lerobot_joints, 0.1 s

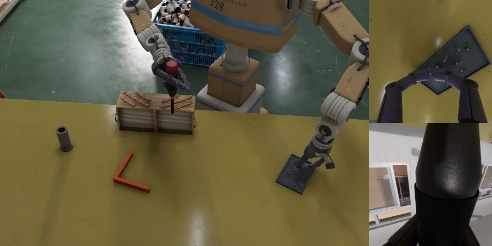R joints 70 9 -76 72 3 -10 -24, 615 103 1119, 64 76 3, -76 64 1, 0, tips 0 24 143, 0 31 158. L joints 74 59 -93 68 -72 3 -120, 367 494 778, -6 -7 -100, 77 -64 0, 6, tips 0 11 130, 0 -11 130. Torso joints 494. Base. Camera 1282 576 1781, -60 -39 -70, -56 83 1
{"right_j1.pos": 69.8, "right_j2.pos": 8.7, "right_j3.pos": -75.5, "right_j4.pos": 71.8, "right_j5.pos": 2.7, "right_j6.pos": -9.6, "right_j7.pos": -23.5, "right_grip.pos": 0, "right_thumb_x.pos": 0.0, "right_thumb_y.pos": 24.0, "right_thumb_z.pos": 142.6, "right_index_x.pos": 0.0, "right_index_y.pos": 30.8, "right_index_z.pos": 157.6, "left_j1.pos": 74.2, "left_j2.pos": 58.6, "left_j3.pos": -93.4, "left_j4.pos": 68.2, "left_j5.pos": -72.4, "left_j6.pos": 2.5, "left_j7.pos": -120.3, "left_grip.pos": 4, "left_thumb_x.pos": 0.0, "left_thumb_y.pos": 11.5, "left_thumb_z.pos": 130.1, "left_index_x.pos": 0.0, "left_index_y.pos": -10.6, "left_index_z.pos": 130.5, "t1.pos": 494.2, "forward.pos": 0.0, "left.pos": 0.0, "turn_left.pos": 0.0}

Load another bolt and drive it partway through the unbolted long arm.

{"right_j1.pos": 70.1, "right_j2.pos": 8.7, "right_j3.pos": -75.5, "right_j4.pos": 71.9, "right_j5.pos": 2.1, "right_j6.pos": -9.9, "right_j7.pos": -23.2, "right_grip.pos": 0, "right_thumb_x.pos": 4.0, "right_thumb_y.pos": 60.0, "right_thumb_z.pos": 104.6, "right_index_x.pos": -4.0, "right_index_y.pos": -31.3, "right_index_z.pos": 135.6, "left_j1.pos": 72.9, "left_j2.pos": 58.2, "left_j3.pos": -93.5, "left_j4.pos": 67.3, "left_j5.pos": -71.0, "left_j6.pos": 2.6, "left_j7.pos": -120.3, "left_grip.pos": 4, "left_thumb_x.pos": 0.0, "left_thumb_y.pos": 11.5, "left_thumb_z.pos": 130.2, "left_index_x.pos": 0.0, "left_index_y.pos": -10.9, "left_index_z.pos": 130.6, "t1.pos": 494.2, "forward.pos": 0.0, "left.pos": 0.1, "turn_left.pos": 0.0}
